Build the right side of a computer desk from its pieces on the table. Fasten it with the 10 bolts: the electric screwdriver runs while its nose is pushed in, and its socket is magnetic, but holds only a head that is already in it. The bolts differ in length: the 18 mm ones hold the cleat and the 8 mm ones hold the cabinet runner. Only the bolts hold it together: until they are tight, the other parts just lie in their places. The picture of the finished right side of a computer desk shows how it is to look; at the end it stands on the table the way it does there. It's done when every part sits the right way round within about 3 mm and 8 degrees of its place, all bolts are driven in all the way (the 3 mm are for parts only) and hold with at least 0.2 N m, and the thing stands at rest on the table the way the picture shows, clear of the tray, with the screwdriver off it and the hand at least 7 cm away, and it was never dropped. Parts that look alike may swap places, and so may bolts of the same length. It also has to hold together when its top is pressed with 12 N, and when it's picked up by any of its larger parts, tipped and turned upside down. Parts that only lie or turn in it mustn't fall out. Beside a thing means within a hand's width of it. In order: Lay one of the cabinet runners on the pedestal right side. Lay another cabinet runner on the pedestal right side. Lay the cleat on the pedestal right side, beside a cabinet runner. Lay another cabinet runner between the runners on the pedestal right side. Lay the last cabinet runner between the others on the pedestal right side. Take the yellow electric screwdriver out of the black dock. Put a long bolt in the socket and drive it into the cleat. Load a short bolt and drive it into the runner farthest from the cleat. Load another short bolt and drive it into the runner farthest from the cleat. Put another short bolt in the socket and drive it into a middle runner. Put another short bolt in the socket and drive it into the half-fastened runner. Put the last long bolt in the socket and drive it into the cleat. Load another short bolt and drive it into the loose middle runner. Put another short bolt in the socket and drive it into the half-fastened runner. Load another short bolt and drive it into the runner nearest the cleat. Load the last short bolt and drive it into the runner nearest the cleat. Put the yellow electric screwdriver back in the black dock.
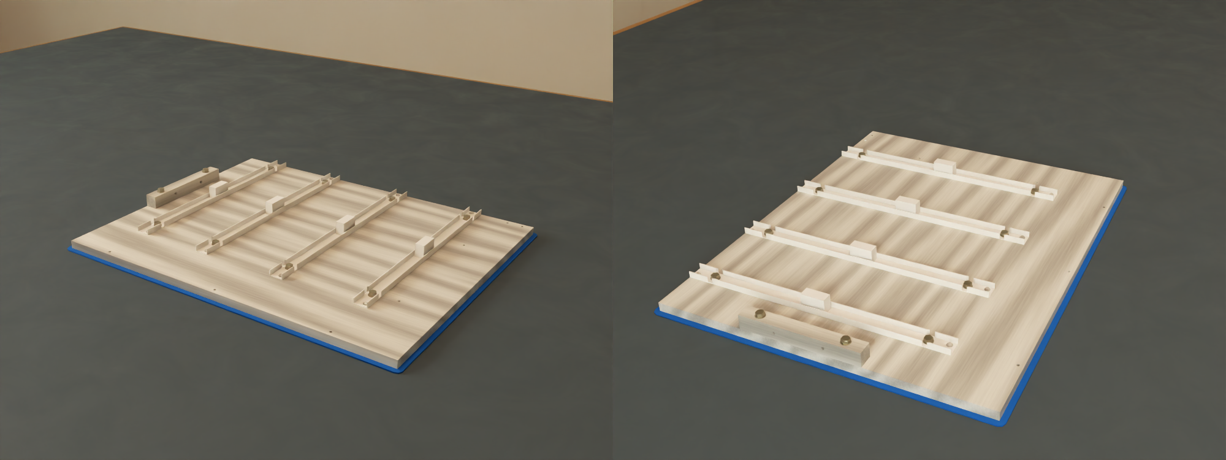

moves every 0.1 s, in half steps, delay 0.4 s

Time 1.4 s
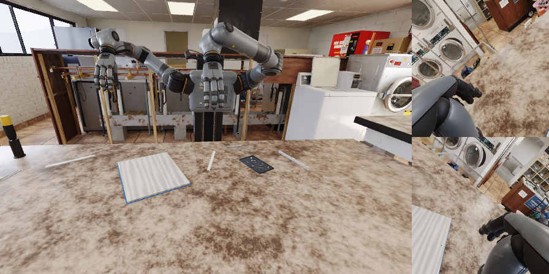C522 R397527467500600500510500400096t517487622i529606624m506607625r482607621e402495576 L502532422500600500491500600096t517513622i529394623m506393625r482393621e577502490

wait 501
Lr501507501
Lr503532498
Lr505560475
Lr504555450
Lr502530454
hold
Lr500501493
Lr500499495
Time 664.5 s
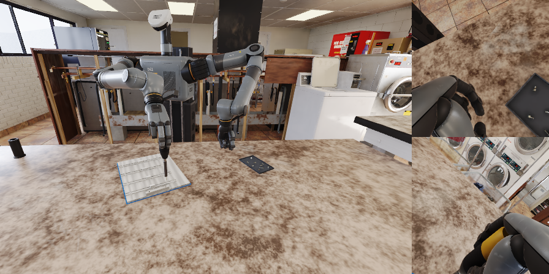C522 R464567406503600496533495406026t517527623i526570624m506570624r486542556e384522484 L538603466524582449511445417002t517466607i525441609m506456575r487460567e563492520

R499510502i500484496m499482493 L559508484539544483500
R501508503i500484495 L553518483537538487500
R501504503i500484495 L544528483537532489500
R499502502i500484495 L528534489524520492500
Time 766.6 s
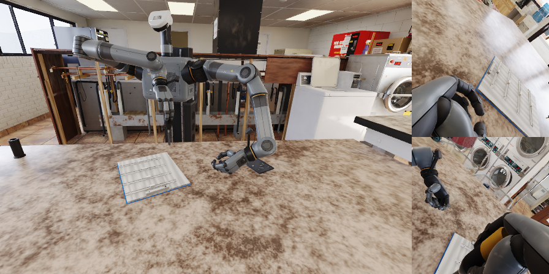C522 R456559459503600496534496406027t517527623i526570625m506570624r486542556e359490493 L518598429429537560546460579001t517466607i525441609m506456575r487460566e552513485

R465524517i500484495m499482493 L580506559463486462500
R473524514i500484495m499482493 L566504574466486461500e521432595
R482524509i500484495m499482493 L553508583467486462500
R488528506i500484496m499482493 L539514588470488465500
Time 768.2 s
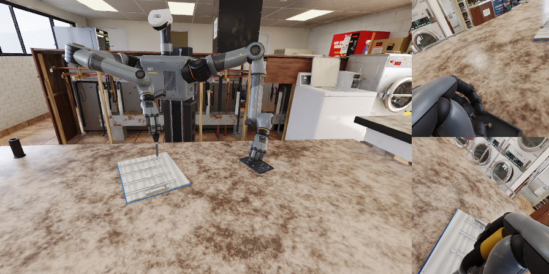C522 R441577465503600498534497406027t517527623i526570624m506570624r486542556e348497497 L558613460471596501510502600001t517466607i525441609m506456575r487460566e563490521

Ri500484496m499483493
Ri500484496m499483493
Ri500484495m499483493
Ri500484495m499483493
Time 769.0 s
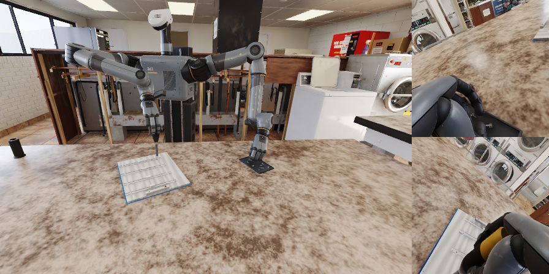C522 R441577465503600498534497406027t517527623i526570624m506570624r486542556e348497497 L558613460471596501510502600001t517466607i525441609m506456575r487460566e563490522

Ri500484496m499483493
Ri500484495m499483493
Ri500484495m499483493
Ri500484495m499483493
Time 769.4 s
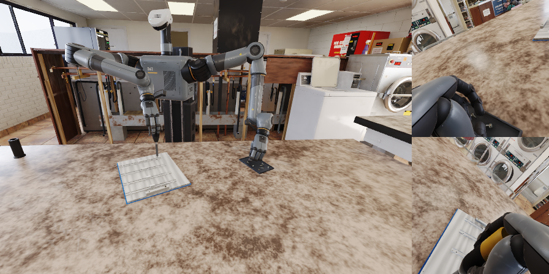C522 R441577465503600498534497406027t517527623i526570624m506570624r486542556e348497497 L558613460471596501510502600001t517466607i525441609m506456575r487460566e563490522

Ri500484496m499483493
Ri500484496m499483493
Ri500484496m499483493
Ri500484496m499483493
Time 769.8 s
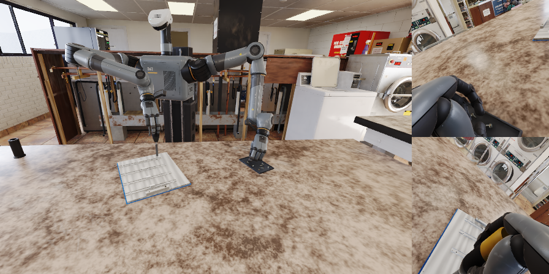C522 R441577465503600498534497406027t517527623i526570624m506570624r486542556e348497497 L558613460471596501510502600001t517466607i525441609m506456575r487460566e563490522

Ri500484495m499483493
Ri500484495m499483493
Ri500484495m499483493
Ri500484496m499483493
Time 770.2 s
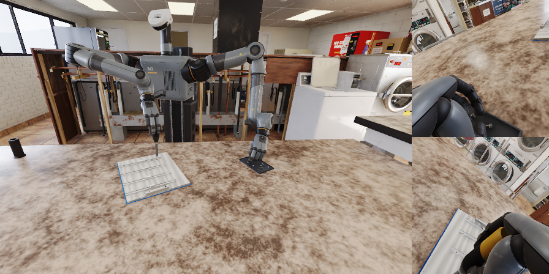C522 R441577465503600498534497406027t517527623i526570624m506570624r486542556e348497497 L558613460471596501510502600001t517466607i525441609m506456575r487460566e563490522

Ri500484496m499483493
Ri500484496m499483493
Ri500484496m499483493
Ri500484496m499483493
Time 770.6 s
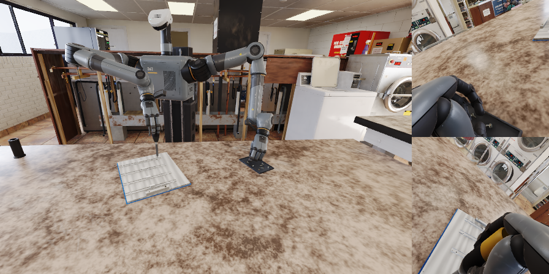C522 R441577465503600498534497406027t517527623i526570624m506570624r486542556e348497497 L558613460471596501510502600001t517466607i525441609m506456575r487460566e563490521

Ri500484495m499483493
Ri500484495m499483493
Ri500484495m499483493
Ri500484496m499483493
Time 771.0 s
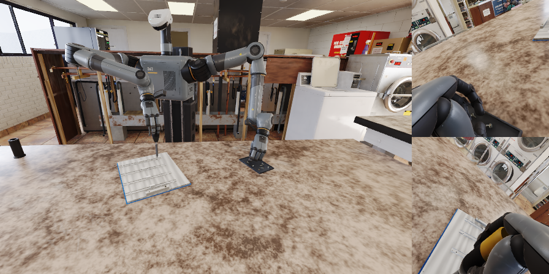C522 R441577465503600498534497406027t517527623i526570625m506570624r486542556e348497497 L558613460471596501510502600001t517466607i525441609m506456575r487460566e563490521

Ri500484496m499483493
Ri500484496m499483493
Ri500484496m499483493
Ri500484495m499483493
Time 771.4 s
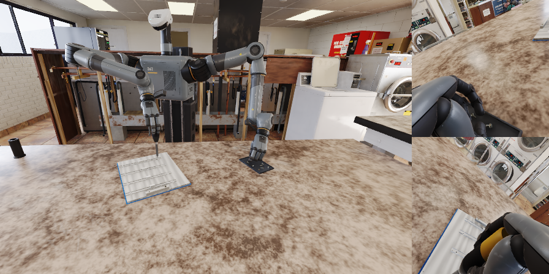C522 R441577465503600498534497406027t517527623i526570624m506570624r486542556e348497497 L558613460471596501510502600001t517466607i525441609m506456575r487460566e563490521

Ri500484495m499483493
Ri500484495m499483493
Ri500484496m499483493
Ri500484496m499483493
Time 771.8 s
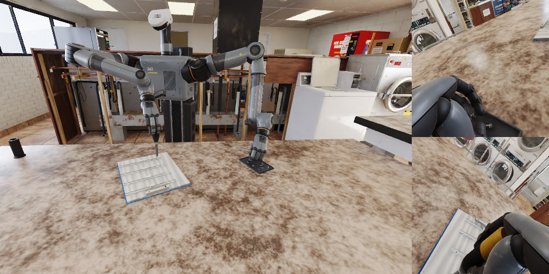C522 R441577465503600498534497406027t517527623i526570625m506570624r486542556e348497497 L558613460471596501510502600001t517466607i525441609m506456575r487460566e563490522

Ri500484496m499483493
Ri500484496m499483493
Ri500484495m499483493
Ri500484495m499483493
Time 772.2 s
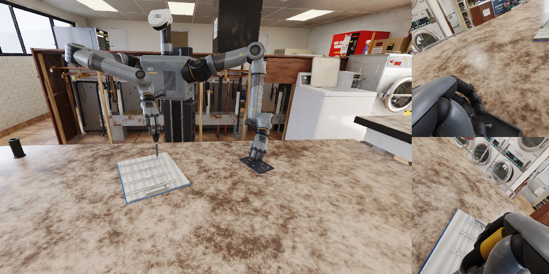C522 R441577465503600498534497406027t517527623i526570624m506570624r486542556e348497497 L558613460471596501510502600001t517466607i525441609m506456575r487460566e563490522

Ri500484495m499483493
Ri500484496m499483493
Ri500484496m499483493
Ri500484496m499483493
